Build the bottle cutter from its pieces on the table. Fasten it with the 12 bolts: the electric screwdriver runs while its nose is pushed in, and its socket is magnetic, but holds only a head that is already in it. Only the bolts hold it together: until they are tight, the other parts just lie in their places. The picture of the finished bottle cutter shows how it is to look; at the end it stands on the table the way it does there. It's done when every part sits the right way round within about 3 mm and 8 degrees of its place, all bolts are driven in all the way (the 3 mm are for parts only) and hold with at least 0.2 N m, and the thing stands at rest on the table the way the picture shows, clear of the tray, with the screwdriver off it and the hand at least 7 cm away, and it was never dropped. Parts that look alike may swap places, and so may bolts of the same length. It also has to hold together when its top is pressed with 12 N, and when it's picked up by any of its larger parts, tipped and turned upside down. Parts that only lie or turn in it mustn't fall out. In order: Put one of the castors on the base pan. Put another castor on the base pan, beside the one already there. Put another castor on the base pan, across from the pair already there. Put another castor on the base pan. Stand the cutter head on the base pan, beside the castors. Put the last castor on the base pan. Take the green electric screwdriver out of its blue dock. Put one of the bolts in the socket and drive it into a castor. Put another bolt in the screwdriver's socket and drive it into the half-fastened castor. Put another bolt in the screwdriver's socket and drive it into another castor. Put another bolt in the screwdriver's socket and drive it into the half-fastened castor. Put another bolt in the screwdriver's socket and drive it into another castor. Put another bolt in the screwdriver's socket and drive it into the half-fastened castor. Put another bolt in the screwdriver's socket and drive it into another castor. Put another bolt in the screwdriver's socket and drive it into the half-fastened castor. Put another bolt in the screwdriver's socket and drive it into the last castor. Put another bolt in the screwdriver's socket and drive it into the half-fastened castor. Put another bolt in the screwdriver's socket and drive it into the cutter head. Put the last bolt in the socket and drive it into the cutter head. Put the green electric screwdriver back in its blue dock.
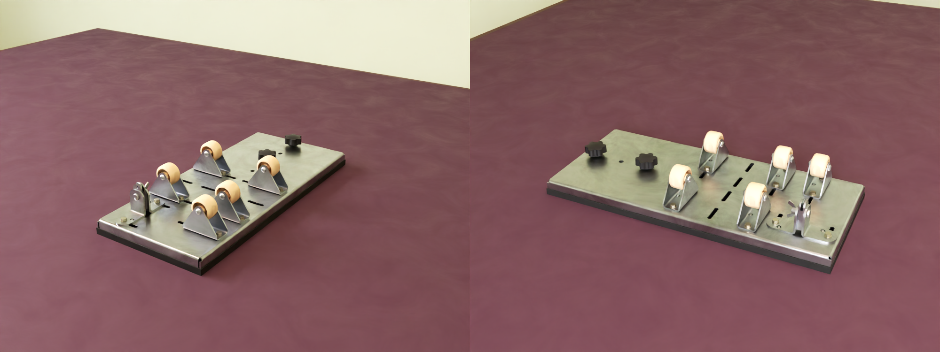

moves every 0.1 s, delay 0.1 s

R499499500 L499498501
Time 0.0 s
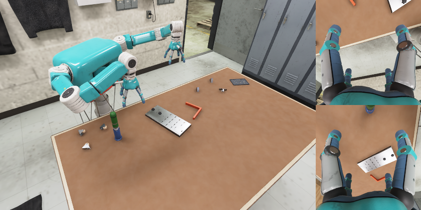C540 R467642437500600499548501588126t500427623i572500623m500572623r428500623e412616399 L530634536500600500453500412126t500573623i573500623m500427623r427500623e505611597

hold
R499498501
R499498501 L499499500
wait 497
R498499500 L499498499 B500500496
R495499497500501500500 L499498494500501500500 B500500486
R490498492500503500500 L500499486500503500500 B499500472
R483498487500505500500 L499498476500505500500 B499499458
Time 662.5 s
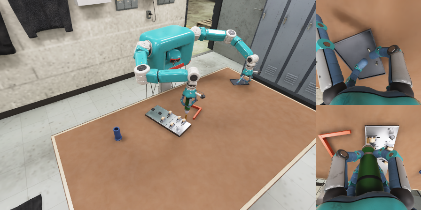C540 R549676463496600500400496494028t500479622i522500622m500520623r481500622e480629475 L697713588500600500549500413010t500512611i596500609m500489611r405500610e659633645

R500499502i457497462m501457463r541497462
R500500501i457497462m501457463r541497462
Ri457497463m501457463r541497463
Ri457497463m501457463r541497463
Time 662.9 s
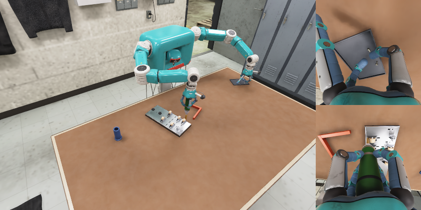C540 R549677463496600500400496494028t500479622i522500622m500520623r481500622e480629475 L697713588500600500549500413010t500512611i596500609m500489611r405500610e659633645

Ri457497463m501457463r541497463
Ri457497462m501457463r541497462
R499498501i457497462m501457463r541497462
Ri457497463m501457463r541497463
R499499501i457497463m501457463r541497463
R499501501i457497463m501457463r541497463
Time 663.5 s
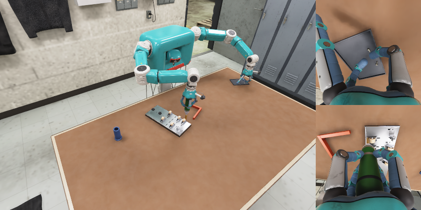C540 R549677463496600500400496494028t500479622i522500622m500520623r481500622e480630475 L697713588500600500549500413010t500512611i596500609m500489611r405500610e659633645

R499503501i457497462m501457463r541497462
R500504501i457497462m501457463r541497462
R500506501i457497463m501457463r541497463
Ri457497463m501457463r541497463
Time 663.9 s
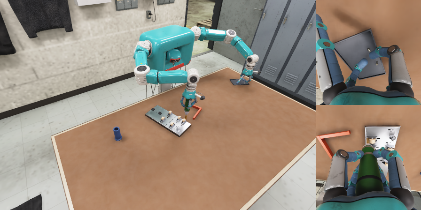C540 R549678463497600499400497494028t500479622i522500622m500520623r481500622e480630475 L697713589500600500549500413010t500512611i596500609m500489611r405500610e659633645

R499503501i457497463m501457463r541497463
R499504501i457497463m501457463r541497463
Ri457497463m501457463r541497463
R499504500i457497463m501457464r541497463
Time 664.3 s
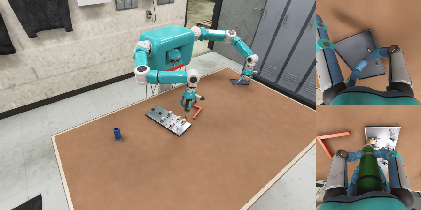C540 R549679463497600499400497494028t500479622i522500622m500520623r481500622e480631475 L697713589500600500549500413010t500512611i596500609m500489611r405500610e659633645

R498505500500500500500i457497463m501457464r541497463
Ri457497463m501457463r541497463
Ri457497462m501457463r541497463
R499505501i457497462m501457463r541497463
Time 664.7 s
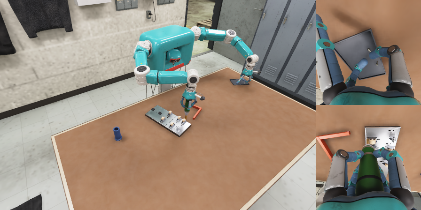C540 R549679463497600499400497494028t500479622i522500622m500520623r481500622e479631475 L697713589500600500549500413010t500512611i596500609m500489611r405500610e659633645

Ri457497462m501457463r541497463
R499505501i457497462m501457463r541497463
Ri457497462m501457463r541497463
R499506500i457497462m501457463r541497463
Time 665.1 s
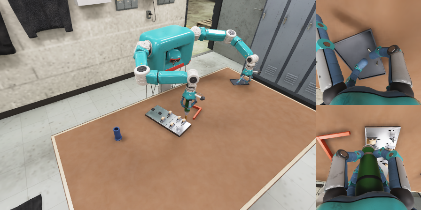C540 R549679463497600499400497494028t500479622i522500622m500520623r481500622e480631475 L697713589500600500549500413010t500512611i596500609m500489611r405500610e659633645

Ri457497462m501457463r541497463
Ri457497462m501457463r541497463
R498505501i457497462m501457463r541497463
Ri457497462m501457463r541497463
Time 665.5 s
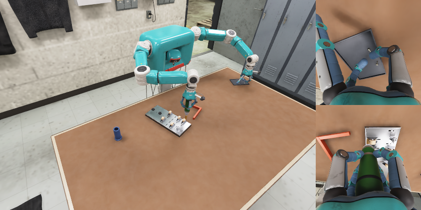C540 R549680463497600499400497494028t500479622i522500622m500520623r481500622e480631475 L697713589500600500549500413010t500512611i596500609m500489611r405500610e659633645

Ri457497462m501457463r541497463
Ri457497462m501457463r541497463
R499506500i457497462m501457463r541497463
Ri457497462m501457463r541497463
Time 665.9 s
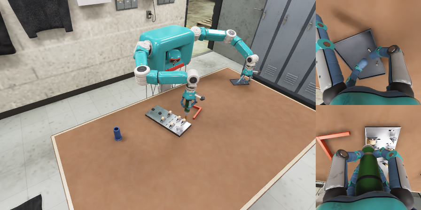C540 R549680463497600499400497494028t500479622i522500622m500520623r481500622e480631475 L697713589500600500549500413010t500512611i596500609m500489611r405500610e659633645

R498505501i457497463m501457464r541497464
Ri457497463m501457464r541497464
Ri457497462m501457463r541497463
R499506501i457497462m501457463r541497463
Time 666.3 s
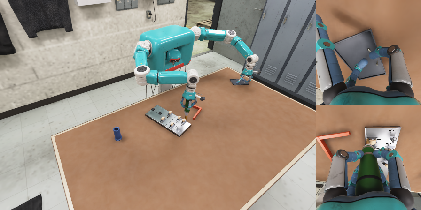C540 R549680463497600499400497494028t500479622i522500622m500520623r481500622e479631475 L697713589500600500549500413010t500512611i596500609m500489611r405500610e659633645

Ri457497462m501457463r541497463
Ri457497463m501457464r541497464
R498505500i457497463m501457464r541497464
Rt500530479i457497462m501457463r541497463
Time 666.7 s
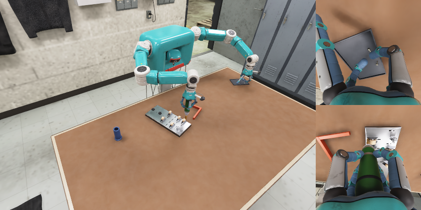C540 R549680463497600499400497494028t500479622i522500622m500520623r481500622e480631475 L697713589500600500549500413010t500512611i596500609m500489611r405500610e659633645

Ri457497462m501457463r541497463
R499506501i457497462m501457463r541497463
Ri457497463m501457464r541497464
Rt500530480i457497463m501457464r541497464
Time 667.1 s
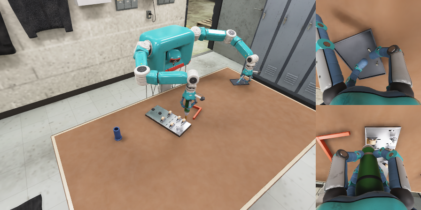C540 R549680463497600499400497494028t500479621i522500622m500520623r481500622e480631475 L697713589500600500549500413010t500512611i596500609m500489611r405500610e659633645

Ri457497463m501457464r541497464
Ri457497463m501457464r541497464
R498505500i457497463m501457464r541497464
Ri457497463m501457464r541497464
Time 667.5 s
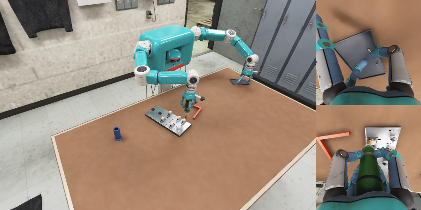C540 R549680463497600499400497494028t500479621i522500622m500520623r481500622e480631475 L697713589500600500549500413010t500512611i596500609m500489611r405500610e659633645

Ri457497462m501457463r541497463
Ri457497463m501457464r541497464
Ri457497463m501457464r541497464
Ri457497463m501457464r541497464
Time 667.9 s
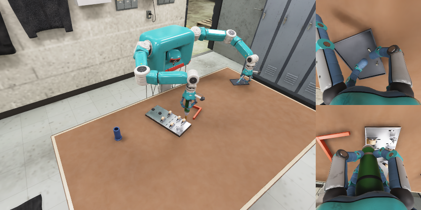C540 R549680463497600499400497494028t500479621i522500622m500520623r481500622e479631475 L697713589500600500549500413010t500512611i596500609m500489611r405500610e659633645

Ri457498462m501457463r541497463
Ri457498462m501457463r541497463
Ri457498463m501457464r541497464
Ri457498463m501457464r541497464
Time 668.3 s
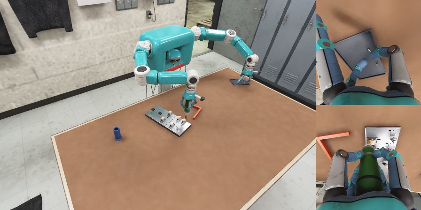C540 R549680463497600499400497494028t500479621i522500622m500520623r481500622e479631475 L697713589500600500549500413010t500512611i596500609m500489611r405500610e659633645

Ri457498463m501457464r541497464
Ri457498462m501457463r541497463
Ri457498462m501457463r541497463
Ri457498463m501457464r541497464
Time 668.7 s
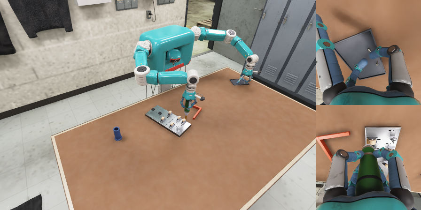C540 R549680463497600499400497494028t500479621i522500622m500520623r481500622e479631475 L697713589500600500549500413010t500512611i596500609m500489611r405500610e659633645

Ri457498463m501457464r541497464
Ri457498463m501457464r541497464
Ri457498462m501457463r541498463
Ri457498462m501457463r541498463
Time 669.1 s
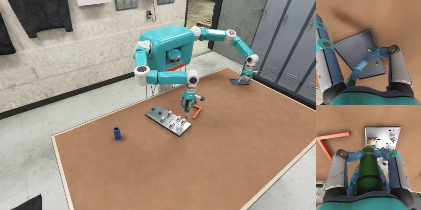C540 R549680463497600499400497494028t500479621i522500622m500520623r481500622e479631475 L697713589500600500549500413010t500512611i596500609m500489611r405500610e659633645

Ri457498463m501457464r541498464
Ri457498463m501457464r541498464
Ri457498463m501457464r541498464
Ri457498462m501457463r541498463
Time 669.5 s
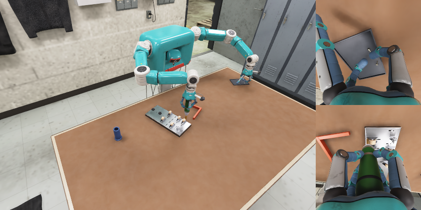C540 R549680463497600499400497494028t500479621i522500622m500520623r481500622e479631475 L697713589500600500549500413010t500512611i596500609m500489611r405500610e659633645

Ri457498462m501457463r541498464
Ri457498462m501457463r541498464
Ri457498463m501457464r541498464
Ri457498463m501457464r541498464
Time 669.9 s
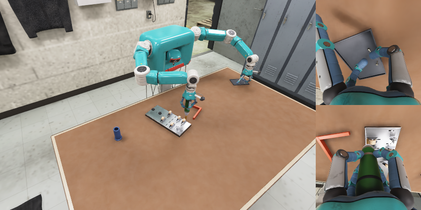C540 R549680463497600499400497494028t500479621i522500622m500520623r481500622e479631475 L697713589500600500549500413010t500512611i596500609m500489611r405500610e659633645

Ri457498462m501457463r541498464
Ri457498462m501457463r541498464
Ri457498462m501457463r541498464
Ri457498462m501457463r541498464
Ri457498462m501457463r541498464
Ri457498462m501457463r541498464
Ri457498462m501457463r541498464
Ri457498462m501457463r541498464
Ri457498462m501457463r541498464
Ri457498462m501457463r541498464
Ri457498462m501457463r541498464
Ri457498462m501457463r541498464
Ri457498462m501457463r541498464
Ri457498462m501457463r541498464
Ri457498462m501457463r541498464
R499502501i457498462m501457463r541498464 L500501500499501500500t500502500m500498500
R499495501i457498462m501457463r541498464 L499506499496504498500
R499485501i457498462m501457463r541498464 L498509499495506497500
R499477501i457498462m501457463r541498464 L499509500496504498500
R500470501i457498462m501457463r541498464 L499507501498502499500
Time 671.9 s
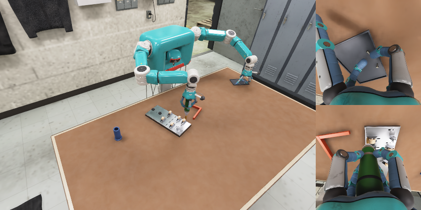C540 R549678463496600499400496494028t500479621i522500622m500520623r481500622e480630475 L697716588502600496544495410013t500513611i596500609m500487611r405500610e658634647

R499474501i457498462m501457463r541498464 L499505501
R499480500i457498462m501457463r541498464 L499505500
R499486501i457498462m501457463r541498464 L500503500
R500490502i457498462m501457463r541498464 L499502501t500496501m500505500
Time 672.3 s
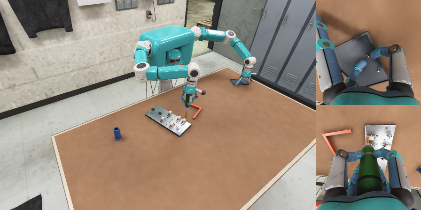C540 R549669463497600499400496494028t500479621i522500622m500520623r481500622e480625475 L697719588503600494542493410013t500513610i596500609m500487611r405500610e658636647

R500493501i457498462m501457463r541498464
R500495500i457498462m501457463r541498464 Lt500496501
Ri457498462m501457463r541498464 Lt500496501m500504501
Ri457498462m502457463r541498464 Lt500496501m500504501
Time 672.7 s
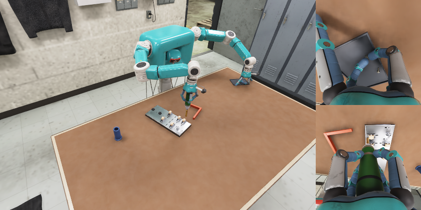C540 R549666463497600499400497494028t500479621i522500622m500520623r481500622e480624475 L697719588503600493543493410004t500508610i596500609m500491610r405500610e658636646

Ri457498462m502457463r541498464 Lt500496501m500504501
Ri457498462m502457463r541498464 L499501501t500500499m500500501r499500499
R500497501i457498462m502457463r541498464 Lt500498498i499500500m500503497
Ri457498462m502457463r541498464 Lt500497497i498500502m500504496r501500501
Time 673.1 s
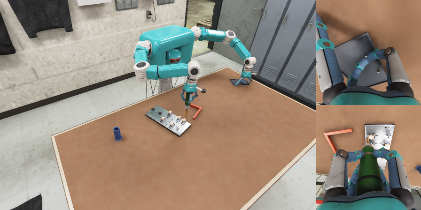C540 R549666463497600499400497494028t500479621i522500622m500520623r481500622e480624475 L697719588503600494542493410000t500505611i596500609m500494611r405500610e658636646

Ri457498462m502457463r541498464 Li497500503m500504497r502500502
Ri457498462m502457463r541498464 Li498500502r503500502
Ri457498462m502457463r541498464 Li498500502
Ri457498462m502457463r541498464 Lr502500501
Ri457498462m502457463r541498464 Lr504500503
Ri457498462m502457463r541498464 L499500502501500501500r505500503
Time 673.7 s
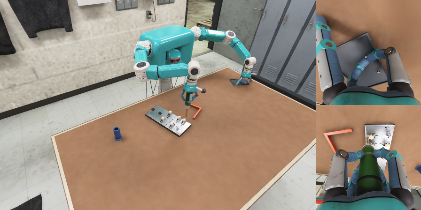C540 R549666463497600499400497494028t500479621i522500622m500520623r481500622e480624475 L697719588503600494542493410000t500505610i591500613m500494610r409500613e658636646

Ri457498462m502457463r541498464 L499498504502500501500
Ri457498462m502457463r541498464 L499498506503500502500
Ri457498462m502457463r541498464 L499498508504500502500i499500501m500506497r503500502
Ri457498462m502457463r541498464 L499498507t500496497i498500501m500507496r503500502
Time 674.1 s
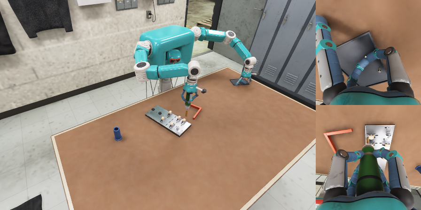C540 R549666463496600499400496494028t500479621i522500622m500520623r481500622e480624475 L697719589501600496543496410000t500505610i591500613m500494610r413500615e658636646

Ri457498462m502457463r541498464 L500499508502501501500i497500502m500507495
Ri457498462m502457463r541498464 L500499508502501501500t500497498i499500501m500504497r502500501
Ri457498462m502457463r541498464 Lt500499500i502500499m500500499r501500500
Ri457498462m502457463r541498464 Lt500501500m500498500
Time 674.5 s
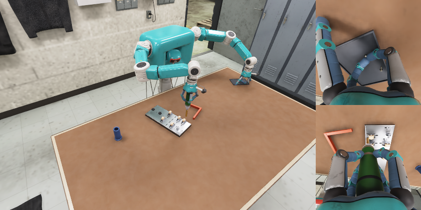C540 R549666463497600499400496494028t500479621i522500622m500520623r481500622e480624475 L696719590499600499543499410000t500505611i589500614m500494610r412500615e658636646

Ri457498462m502457463r541498464 Lt500503500m500497500r501500501
Ri457498462m502457463r541498464 Lt500504500m500496500
Ri457498462m502457463r541498464 Lm500498500
Ri457498462m502457463r541498464 Lr503500502
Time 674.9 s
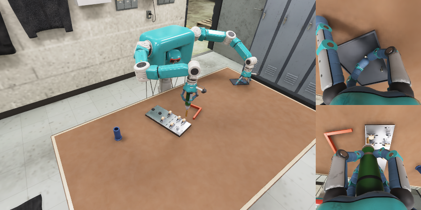C540 R549666463497600499400496494028t500479621i522500622m500520623r481500622e480624475 L697719591499600500544500410003t500508611i590500614m500492610r410500613e658636645

Ri457498462m502457463r541498464
Ri457498462m502457463r541498464 L499499503
Ri457498462m502457463r541498464 L499501503r504500502
Ri457498462m502457463r541498464 L499502503t500495500i506500495m500504501r493500495
Ri457498462m502457463r541498464
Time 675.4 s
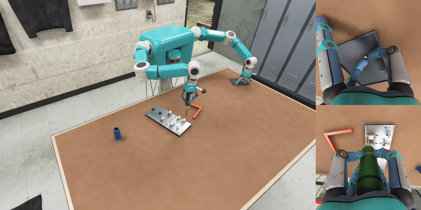C540 R549666463497600499400496494028t500479621i522500622m500520623r481500622e480624475 L697719591499600499544500410005t500509611i591500613m500491610r411500614e658636645

Ri457498462m502457463r541498464 Lm500504501
Ri457498462m502457463r541498464 Lt500500501m500500501
Ri457498462m502457463r541498464 Lt500498499m500503498
Ri457498462m502457463r541498464 Lt500497497i498500502m500504496r502500502
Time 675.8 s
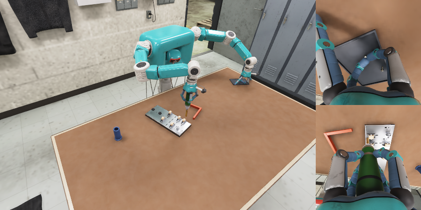C540 R549666463497600499400497494028t500479621i522500622m500520623r481500622e480624475 L696719591499600500543500410000t500505611i596500609m500494611r404500609e658636646

Ri457498462m502457463r541498464 Li496500503m500505497r504500503
Ri457498462m502457463r541498464 Lt500497498i496500504r504500504
Ri457498462m502457463r541498464 Li497500503r504500503
Ri457498462m502457463r541498464 Li496500503r505500504
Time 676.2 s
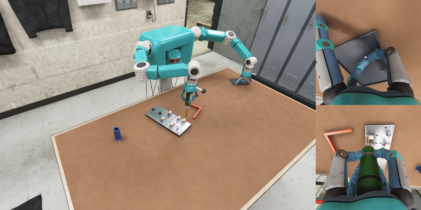C540 R549666463497600499400497494028t500479621i522500622m500520623r481500622e480624475 L696719591499600500543500410000t500505610i592500612m500494610r406500610e658636645

Ri457498462m502457463r541498464 Li497500502
Ri457498462m502457463r541498464 Li499500501r505500504
Ri457498462m502457463r541498464 Lr505500504
Ri457498462m502457463r541498464
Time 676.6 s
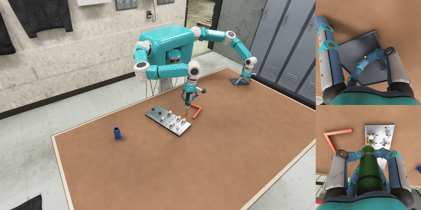C540 R549666463497600499400497494028t500479621i522500622m500520623r481500622e480624475 L696719591499600500543500410000t500505610i590500614m500494610r407500611e658636645

Ri457498462m502457463r541498464 Lr505500504
Ri457498462m502457463r541498464
Ri457498462m502457463r541498464
Ri457498462m502457463r541498464 Lr504500503
Ri457498462m502457463r541498464 L499500502
Ri457498462m502457463r541498464 L499496502
Ri457498462m502457463r541498464 L500492503t500496498i499500501m500506497r505500504
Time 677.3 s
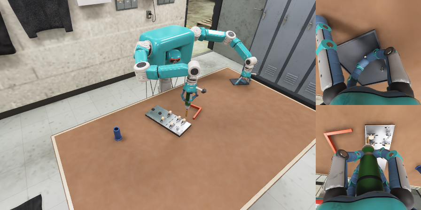C540 R549666463497600499400496494028t500479621i522500622m500520623r481500622e480624475 L696719591499600500543500410000t500505611i591500613m500494611r407500612e658636645

Ri457498462m502457463r541498464 L500487502t500496497i498500501m500506495r505500504
Ri457498462m502457463r541498464 L499485501t500495496i498500502m500508494r505500504
Ri457498462m502457463r541498464 L499486500t500494496i498500502
Ri457498462m502457463r541498464 L499489501i495500503m500510493
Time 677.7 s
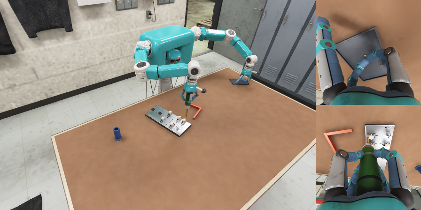C540 R549666463497600499400496494028t500479621i522500622m500520623r481500622e480624475 L696714592499600500543500410000t500505611i589500615m500494611r412500616e658633647

Ri457498462m502457463r541498464 L500493501t500494495i496500503
Ri457498462m502457463r541498464 L500495500m500510492r501500501
Ri457498462m502457463r541498464
Ri457498462m502457463r541498464 Lr501500501
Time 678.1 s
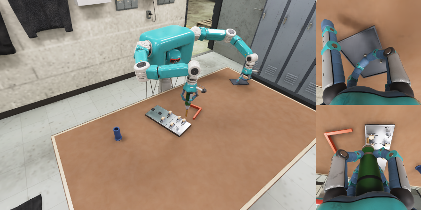C540 R549666463497600499400496494028t500479621i522500622m500520623r481500622e480624475 L696712591499600500542500409000t500505611i584500618m500494611r414500617e659632648

Ri457498462m502457463r541498464
Ri457498462m502457462r541498464
Ri457498462m502457462r541498464
Ri457498462m502457463r541498464
Ri457498462m502457463r541498464
Ri457498462m502457462r541498464
Ri457498462m502457462r541498464
Ri457498462m502457462r541498464
Ri457498462m502457462r541498464
Ri457498462m502457462r541498464
R501497503501501500500i457498462m502457462r541498464 L496498500499503500500
R504496507502504498500i457498462m502457462r541498464 L489497496498510501500
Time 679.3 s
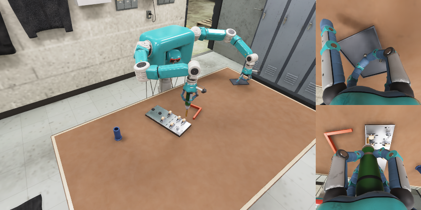C540 R549666463496600499400496494028t500479621i522500622m500520623r481500622e480624475 L696712591499600500542500409000t500505611i585500618m500494611r416500618e659632648

R507495511504509497500i457498462m502457462r541498464 L480496491496519502500
R510495515507513496500i457498462m502457462r541498464 L470494486493528503500
R513494519509516495500i457498462m502457462r541498464 L463494483491535503500
R516492522511519494500i457498462m502457462r541498464 L458493481490539502500
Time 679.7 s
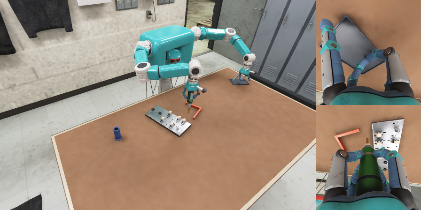C540 R553665468502600508400501509028t500479621i522500622m500520623r481500622e481625475 L686711586495600493510494401000t500505611i585500618m500494611r416500618e658631650

R518492525513522494500i457498462m502457462r541498464 L456493480488541501500
R519493526515523496500i457498462m502457462r541498464 L456493480487541500500
R519493526516522497500i457498462m502457462r541498464 L456493480486541499500
R519493525517522497500i457498462m502457462r541498464 L456492480485541497500e500500500
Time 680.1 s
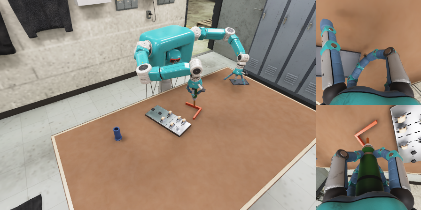C540 R561663479514596525409503541028t500479621i522500622m500520623r481500622e484628476 L667708577486597481452477415000t500505611i585500618m500494611r416500618e658631653

R520493526517522498500i457498462m502457462r541498464e504507501 L455493480485540496500t500494495
R520494527518521500500i457498462m502457462r541498464 L455492479484540495500
R520494527519520501500i457498462m502457462r541498464 L456493479483539494500
R519494526520520501500i457498462m502457462r541498464 L456493479481539493500
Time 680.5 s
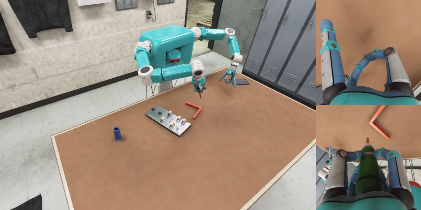C540 R571661491527587543426490567028t500479621i522500622m500520623r481500622e486632476 L648705567478593470412467465000t500505611i585500618m500494611r416500618e658632653

R518493525520519502500i457498462m502457462r541498464 L456492479480538491500
R517493524518516503500i457498462m502457462r541498464 L456492480480537490500
R515494521516514503500i457498462m502457462r541498464 L456493481480536489500
R512495517514511502500i457498462m502457462r541498464 L457493480479534489500e500510485
